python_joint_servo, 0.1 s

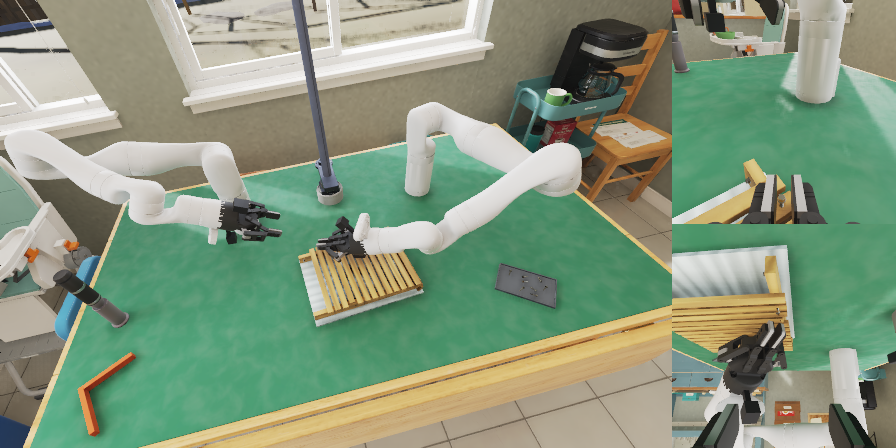R joints -81 70 -86 140 -161 -32 -106, 277 -199 190, 1 87 -50, -100 1 0, 62. L joints -17 84 -61 110 -10 27 114, 299 -69 82, -48 -81 -34, -87 50 2, 10. Camera 908 -95 795, -69 8 -72, 21 97 -10
right.servo_j([-1.408, 1.226, -1.500, 2.450, -2.806, -0.552, -1.850])
right.gripper.move(0.062)
left.servo_j([-0.293, 1.469, -1.067, 1.913, -0.169, 0.472, 1.997])
left.gripper.move(0.010)

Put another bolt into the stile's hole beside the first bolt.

left.servo_j([-0.321, 1.375, -1.049, 1.924, -0.223, 0.520, 1.895])
